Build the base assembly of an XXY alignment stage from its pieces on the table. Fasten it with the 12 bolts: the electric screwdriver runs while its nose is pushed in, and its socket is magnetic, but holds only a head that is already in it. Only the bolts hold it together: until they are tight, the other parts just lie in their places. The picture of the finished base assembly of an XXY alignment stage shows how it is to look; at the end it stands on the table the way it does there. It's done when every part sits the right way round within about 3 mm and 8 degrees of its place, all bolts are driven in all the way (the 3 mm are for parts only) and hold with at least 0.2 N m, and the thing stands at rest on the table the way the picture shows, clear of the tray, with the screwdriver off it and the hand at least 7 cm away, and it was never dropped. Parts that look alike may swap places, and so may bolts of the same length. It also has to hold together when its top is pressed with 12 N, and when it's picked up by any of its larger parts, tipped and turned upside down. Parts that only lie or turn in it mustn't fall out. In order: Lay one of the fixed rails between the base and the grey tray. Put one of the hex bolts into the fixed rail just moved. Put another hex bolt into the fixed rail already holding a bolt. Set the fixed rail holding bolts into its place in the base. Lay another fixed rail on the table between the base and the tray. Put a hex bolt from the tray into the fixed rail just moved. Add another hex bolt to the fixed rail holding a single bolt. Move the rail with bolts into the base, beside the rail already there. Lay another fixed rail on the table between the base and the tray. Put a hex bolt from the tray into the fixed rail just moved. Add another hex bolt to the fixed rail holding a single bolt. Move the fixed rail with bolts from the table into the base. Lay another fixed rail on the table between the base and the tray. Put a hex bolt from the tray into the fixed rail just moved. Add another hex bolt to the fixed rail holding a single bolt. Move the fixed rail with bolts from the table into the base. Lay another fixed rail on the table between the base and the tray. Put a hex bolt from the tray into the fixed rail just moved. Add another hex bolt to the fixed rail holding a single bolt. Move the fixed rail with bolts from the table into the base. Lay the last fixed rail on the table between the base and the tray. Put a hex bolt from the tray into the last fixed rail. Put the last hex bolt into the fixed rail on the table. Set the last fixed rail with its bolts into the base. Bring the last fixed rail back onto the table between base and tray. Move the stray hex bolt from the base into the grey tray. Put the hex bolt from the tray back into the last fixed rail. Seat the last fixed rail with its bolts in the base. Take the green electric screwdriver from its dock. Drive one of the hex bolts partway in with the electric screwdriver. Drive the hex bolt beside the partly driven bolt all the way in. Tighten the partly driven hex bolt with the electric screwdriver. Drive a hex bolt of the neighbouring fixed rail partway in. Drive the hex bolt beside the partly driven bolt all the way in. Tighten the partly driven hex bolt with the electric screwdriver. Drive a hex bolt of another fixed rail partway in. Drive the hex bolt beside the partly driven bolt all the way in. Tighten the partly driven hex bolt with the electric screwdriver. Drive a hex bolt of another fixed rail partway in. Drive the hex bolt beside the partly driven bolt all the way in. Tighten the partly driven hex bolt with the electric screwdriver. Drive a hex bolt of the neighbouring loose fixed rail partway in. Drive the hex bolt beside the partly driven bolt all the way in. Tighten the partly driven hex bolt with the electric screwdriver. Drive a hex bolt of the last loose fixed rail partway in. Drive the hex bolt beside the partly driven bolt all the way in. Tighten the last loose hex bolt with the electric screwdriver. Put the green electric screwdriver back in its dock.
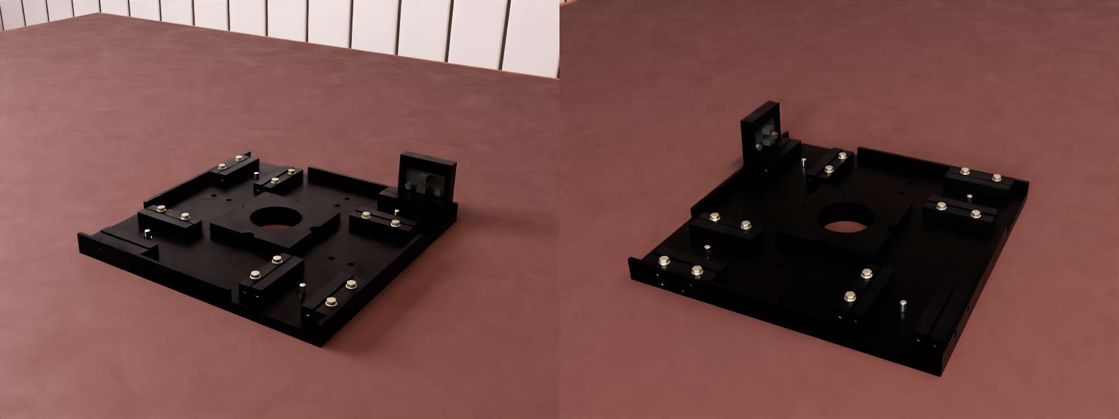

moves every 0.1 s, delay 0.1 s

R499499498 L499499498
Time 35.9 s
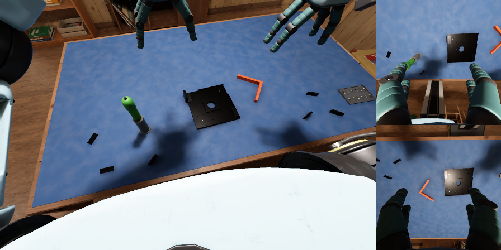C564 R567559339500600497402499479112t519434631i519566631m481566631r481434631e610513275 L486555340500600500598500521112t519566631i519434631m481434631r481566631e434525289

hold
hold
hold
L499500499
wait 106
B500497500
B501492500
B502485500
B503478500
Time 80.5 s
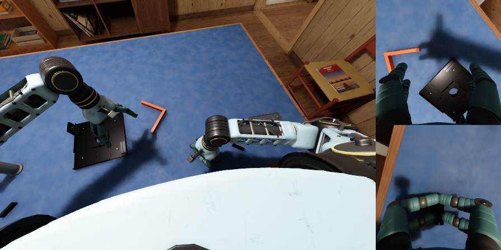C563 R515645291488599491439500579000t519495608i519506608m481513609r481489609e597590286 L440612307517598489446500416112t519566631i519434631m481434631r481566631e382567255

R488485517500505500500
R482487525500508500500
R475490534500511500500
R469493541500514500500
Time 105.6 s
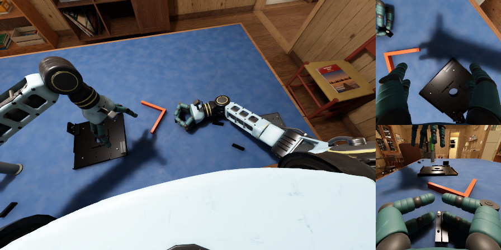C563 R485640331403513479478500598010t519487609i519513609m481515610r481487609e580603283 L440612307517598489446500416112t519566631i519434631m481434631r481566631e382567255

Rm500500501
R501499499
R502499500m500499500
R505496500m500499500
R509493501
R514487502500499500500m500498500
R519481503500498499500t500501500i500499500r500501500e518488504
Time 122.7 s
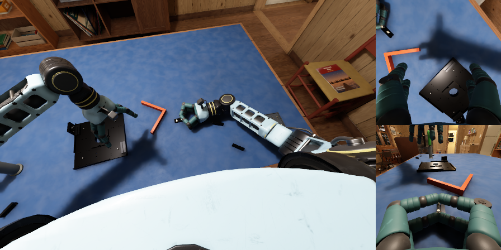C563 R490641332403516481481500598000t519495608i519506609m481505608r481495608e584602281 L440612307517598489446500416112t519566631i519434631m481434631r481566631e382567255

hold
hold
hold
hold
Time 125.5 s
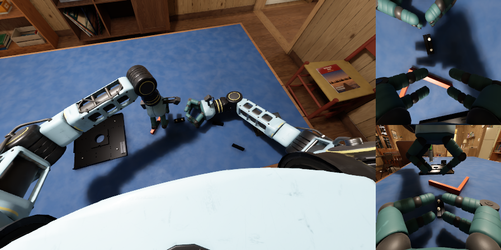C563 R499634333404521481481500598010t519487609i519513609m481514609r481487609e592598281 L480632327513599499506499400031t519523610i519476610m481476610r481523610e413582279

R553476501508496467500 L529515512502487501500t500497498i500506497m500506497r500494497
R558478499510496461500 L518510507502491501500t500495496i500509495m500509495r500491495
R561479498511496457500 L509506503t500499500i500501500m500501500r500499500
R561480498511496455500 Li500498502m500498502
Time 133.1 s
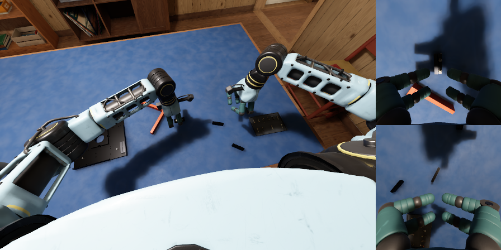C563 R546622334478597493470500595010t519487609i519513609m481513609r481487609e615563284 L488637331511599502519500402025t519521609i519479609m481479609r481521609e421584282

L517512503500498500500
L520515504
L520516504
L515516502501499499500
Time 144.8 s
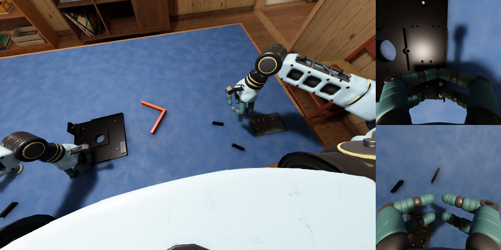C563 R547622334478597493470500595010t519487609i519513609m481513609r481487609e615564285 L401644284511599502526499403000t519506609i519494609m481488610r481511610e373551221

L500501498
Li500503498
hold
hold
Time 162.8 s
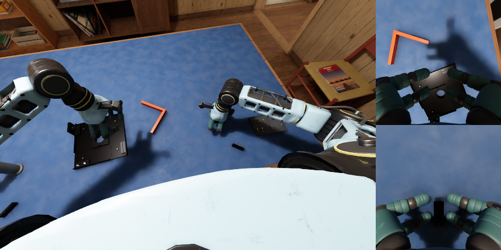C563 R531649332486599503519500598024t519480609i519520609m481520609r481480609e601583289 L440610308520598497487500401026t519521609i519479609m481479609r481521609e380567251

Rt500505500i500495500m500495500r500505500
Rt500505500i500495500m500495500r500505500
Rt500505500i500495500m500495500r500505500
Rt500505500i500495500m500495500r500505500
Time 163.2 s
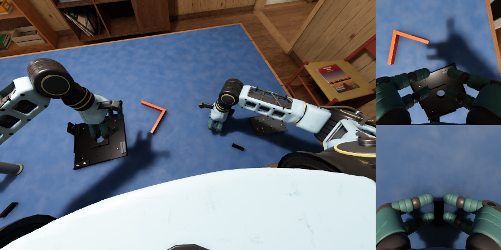C563 R531649332486599503519500598013t519486609i519515609m481515609r481486609e601583289 L440610308520598497487500401026t519521609i519479609m481479609r481521609e380567251

Rt500505500i500495500m500499500r500505500
Rt500505500i500495500m500501500r500499500
Rt500505500i500495500r500499500
Rt500505500i500495500
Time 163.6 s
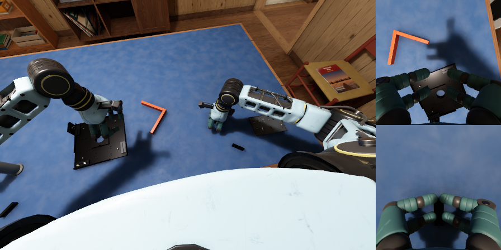C563 R531649332486599503519500598000t519493609i519508609m481514609r481488609e601584289 L440610308520598497487500401026t519521609i519479609m481479609r481521609e380567251

Rt500500499i500499499m500498499r500502499
Rt500501498i500497497m500495497r500505498
hold
Rt500502499i500496497m500495498r500505498
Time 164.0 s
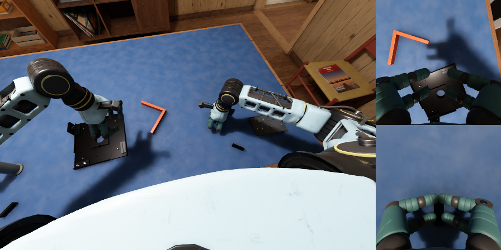C563 R531649332486599503519500598000t519494608i519507608m481513608r481489608e601583289 L440610308520598497487500401026t519521609i519479609m481479609r481521609e380567251

Rt500502499m500494498r500506498
Rt500503499i500496497m500494497r500507497
Rt500503498i500495497m500493496r500507496
Rt500503498i500495496r500508495
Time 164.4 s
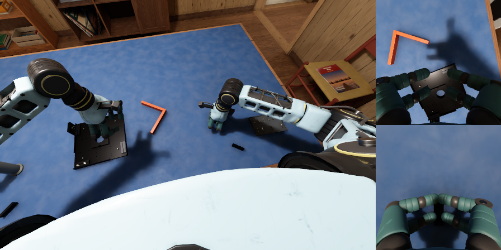C563 R531648332486599503519500598000t519494608i519506608m481512609r481489609e601583289 L440610308520598497487500401026t519521609i519479609m481479609r481521609e380567251

Ri500494496m500492495
Rt500504497i500494495m500491494r500509494
Ri500493495r500510493
Rm500490494
Rt500504497i500492494m500489493r500511492
Rt500505497
Rt500505496i500491493m500488492r500512491
Rt500506496r500513491
Rm500488492
Rm500488491
R501500500
R501498500
R501495499
R500490499500500501500
R498486498
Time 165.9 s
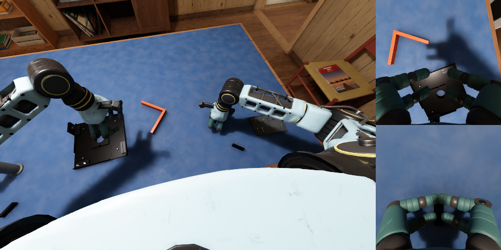C563 R531647332486599503519500598000t519495608i519505608m481512609r481489610e602583289 L440610308520598497487500401026t519521609i519479609m481479609r481521609e380567251

R492484497500497500500r500513490
R484484495500494500500
R473487493500489500500
R462490490500486500500
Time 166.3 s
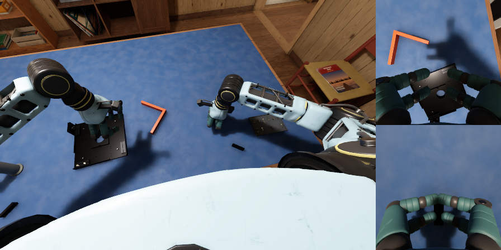C563 R527643331485599502514500599000t519495608i519505608m481512609r481489610e600583291 L440610308520598497487500401026t519521609i519479609m481479609r481521609e380567251

R451494488500482500500e464514521
R444497486500479500500
R445501486500479500500
R450505487500481500500
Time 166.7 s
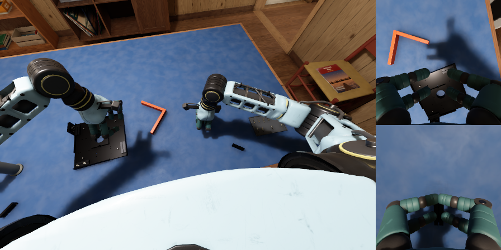C563 R511642327486599499494500600000t519495608i519505608m481512609r481489610e588588298 L440610308520598497487500401026t519521609i519479609m481479609r481521609e380567251

R461508490500485501500
R472510492500489501500
R484511495
R492512497
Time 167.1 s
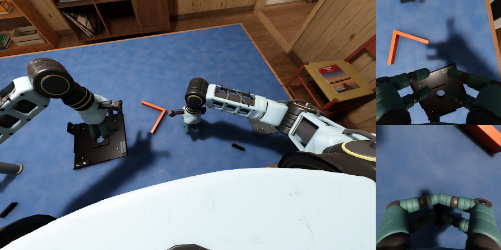C563 R500645325486599497480500598000t519495608i519505608m481512609r481489610e579591300 L440610308520598497487500401026t519521609i519479609m481479609r481521609e380567251

R498511498
R500509499501499500500
hold
R501503499
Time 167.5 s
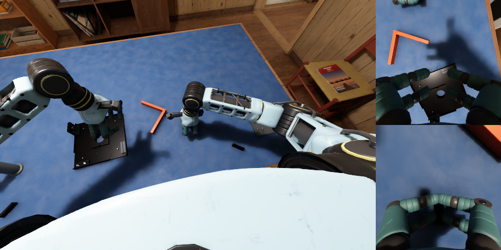C563 R499648325486599497479500598000t519495608i519505608m481512609r481489610e578592300 L440610308520598497487500401026t519521609i519479609m481479609r481521609e380567251

hold
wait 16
Rt500505496
Rt500502497i500495495m500491493r500509492
Rt500493500i500505499m500499497r500500496
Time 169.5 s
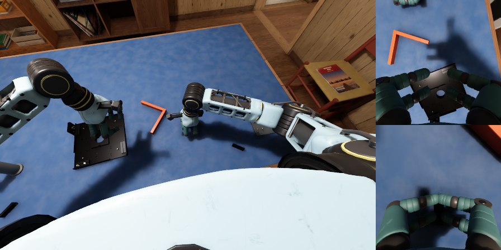C563 R499648325486599497478500598000t519495608i519505608m481512609r481489610e579592300 L440610308520598497487500401026t519521609i519479609m481479609r481521609e380567251

Rt500487501i500514501m500507500r500492499
Rt500487502i500515502m500509500r500490500
Rt500490501r500490501
R500499500t500495501r500495501
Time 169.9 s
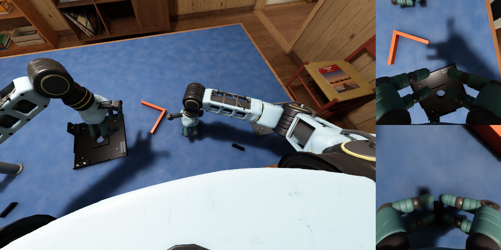C563 R499648325486599497478500598019t519482609i519517609m481518609r481482609e579592299 L440610308520598497487500401026t519521609i519479609m481479609r481521609e380567251

R500497500
R500494500
R501488500
R502482500500499500500
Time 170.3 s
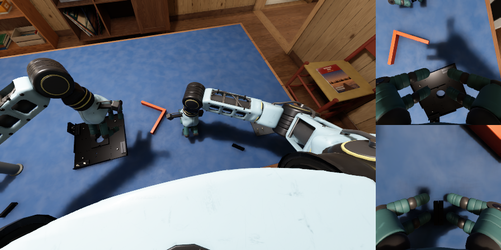C563 R499647325486599497479500598025t519479609i519521609m481521609r481479609e579591300 L440610308520598497487500401026t519521609i519479609m481479609r481521609e380567251

R510476502500496501500
R519472504499492501500t500504500i500497500m500497500r500504500
R534474505499486501500t500505500i500495500m500490500r500505500
R546478506499480501500t500505500r500505500
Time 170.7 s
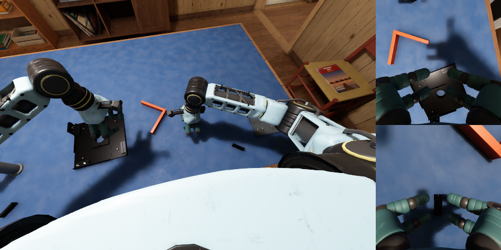C563 R503640326485599496474499597023t519481609i519520609m481520609r481481609e583588300 L440610308520598497487500401026t519521609i519479609m481479609r481521609e380567251

R557485508499475501500t500505500i500495500m500495500r500505500
R564491511499471501500t500505500i500495500m500496500r500505500
R568496512499469501500t500504500i500495500r500505500
R568499512499468501500t500502499i500497499m500497499r500503499
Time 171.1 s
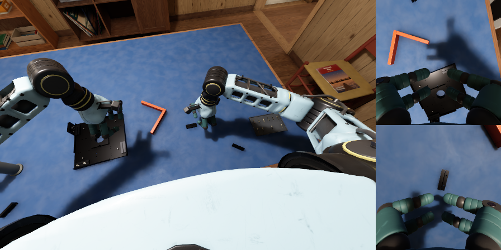C563 R519636328485599492450499586010t519487609i519514609m481512609r481486609e597580297 L440610308520598497487500401026t519521609i519479609m481479609r481521609e380567251

R568501513499469501500t500504497i500494496m500493496r500507496
R567502514499469500500t500501500i500499500m500500501r500501500
R567503514498469500500t500500501m500501501
R566502512498468500500m500503502
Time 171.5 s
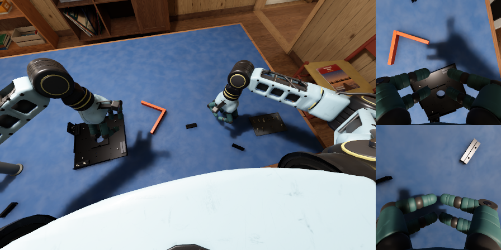C563 R539636332487598486424499565004t519490608i519510607m481509608r481491608e608572291 L440610308520598497487500401026t519521609i519479609m481479609r481521609e380567251

R567502511498468500500
R568502511498468500500
R569502512499468500500
R570503513499468500500
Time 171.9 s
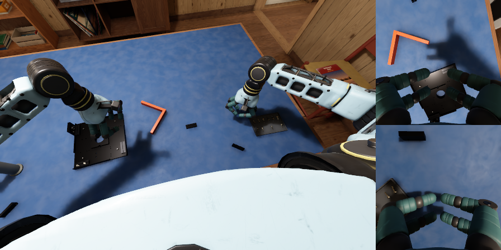C563 R560637335492598481407500536005t519489609i519511609m481511609r481489609e614565286 L440610308520598497487500401026t519521609i519479609m481479609r481521609e380567251

R569503513499468500500
R567503512498469500500
R562502511498471499500
R556502510499473499500
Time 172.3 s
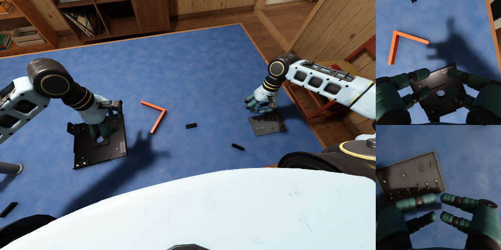C563 R581638338498597478400499503006t519489609i519511609m481511609r481489609e616561283 L440610308520598497487500401026t519521609i519479609m481479609r481521609e380567251

R545501507499478499500
R533500505500484499500
R520500502500490499500
hold
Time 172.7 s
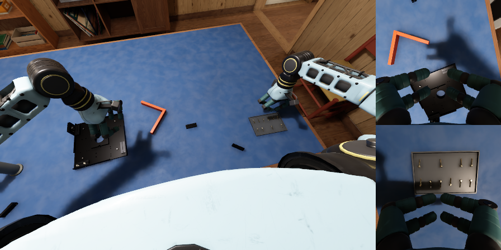C563 R594639340503597477402499482006t519489609i519511609m481511609r481489609e617560282 L440610308520598497487500401026t519521609i519479609m481479609r481521609e380567251

hold
R501499499
hold
hold
hold
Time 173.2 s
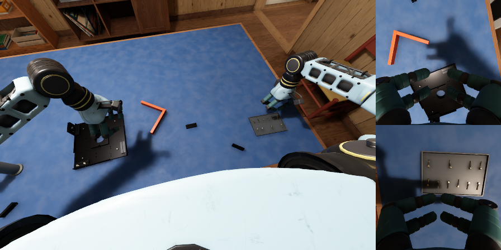C563 R596639340505597477403500478006t519489609i519511609m481511609r481489609e617559282 L440610308520598497487500401026t519521609i519479609m481479609r481521609e380567251

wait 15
R501501495500501500500
R502503490
R505506481500503500500
R507508473500504500500
R507511469500504500500
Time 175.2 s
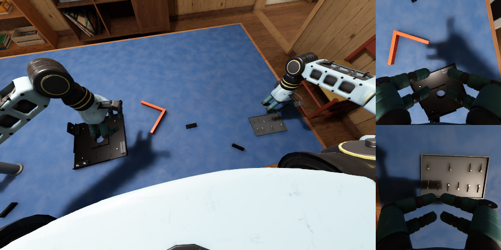C563 R597640337505597477402500479006t519489609i519511609m481511609r481489609e619557280 L440610308520598497487500401026t519521609i519479609m481479609r481521609e380567251

R506513470500504500500
R504515476
R502516484
R501514492
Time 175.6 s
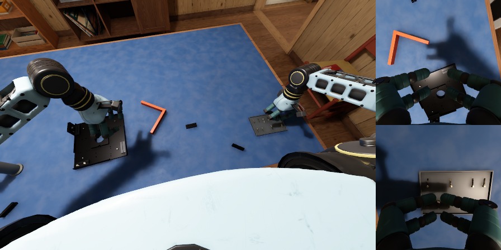C563 R599644329504597477401500483006t519489609i519511609m481511609r481489609e621553276 L440610308520598497487500401026t519521609i519479609m481479609r481521609e380567251

R500512496
R500510498
R500508499
R500506499
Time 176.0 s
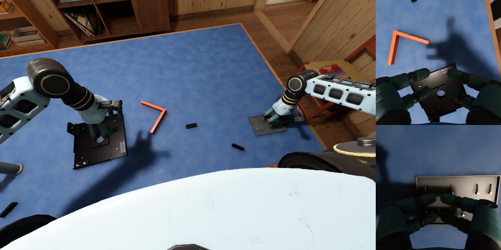C563 R599648328504597477401500483006t519489609i519511609m481511609r481489609e620555277 L440610308520598497487500401026t519521609i519479609m481479609r481521609e380567251

hold
Rr500499501
R500503500
Rt500505500i500495501m500496502r500504502
Ri500495500m500496501r500504501
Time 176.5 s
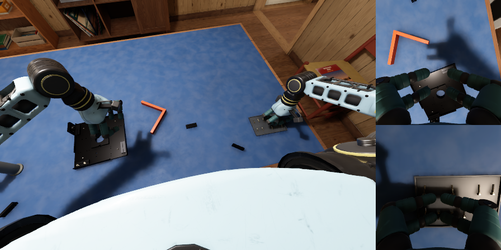C563 R599649328504597477401500483005t519489609i519511609m481510608r481490608e621555277 L440610308520598497487500401026t519521609i519479609m481479609r481521609e380567252

Rt500505500i500495500
Rt500500499i500499499m500501501r500499501
Rt500502498i500497498m500499500r500502500
Rt500503498i500496497m500498499r500502499
